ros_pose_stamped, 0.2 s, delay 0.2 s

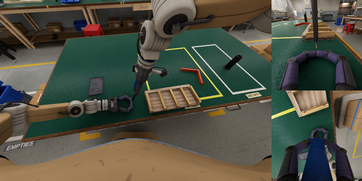R 341 -6 159, -3 18 -98, -98 16 6, 24, tips 0 -20 146, 0 21 147. L 335 17 8, 17 -97 -19, -99 -17 0, 0, tips 0 6 130, 0 -5 130. Base. Head 0 57. Camera 99 1 515, 54 0 -84, 0 -100 0
right_pose: {position: {x: 0.3408, y: -0.0056, z: 0.1591}, orientation: {x: -0.642, y: 0.761, z: 0.080, w: 0.049}}
right_gripper: {position: 0.0245}
right_thumb: {thumb_x: 0.0000, thumb_y: -0.0197, thumb_z: 0.1460}
right_index: {index_x: 0.0000, index_y: 0.0214, index_z: 0.1466}
left_pose: {position: {x: 0.3347, y: 0.0173, z: 0.0078}, orientation: {x: 0.591, y: -0.496, z: 0.485, w: 0.410}}
left_gripper: {position: 0.0000}
left_thumb: {thumb_x: 0.0000, thumb_y: 0.0064, thumb_z: 0.1296}
left_index: {index_x: 0.0000, index_y: -0.0049, index_z: 0.1304}
base: {forward: 0.0000, left: 0.0000, turn_left: 0.000}
head: {pan: 0.001, tilt: 0.996}

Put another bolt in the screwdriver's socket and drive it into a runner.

right_pose: {position: {x: 0.3431, y: -0.0116, z: 0.1716}, orientation: {x: -0.642, y: 0.761, z: 0.074, w: 0.048}}
right_gripper: {position: 0.0092}
right_thumb: {thumb_x: 0.0000, thumb_y: 0.0073, thumb_z: 0.1330}
right_index: {index_x: 0.0000, index_y: -0.0186, index_z: 0.1236}
left_pose: {position: {x: 0.3345, y: 0.0186, z: 0.0107}, orientation: {x: 0.591, y: -0.496, z: 0.486, w: 0.410}}
left_thumb: {thumb_x: 0.0000, thumb_y: 0.0041, thumb_z: 0.1273}
left_index: {index_x: 0.0000, index_y: -0.0006, index_z: 0.1278}
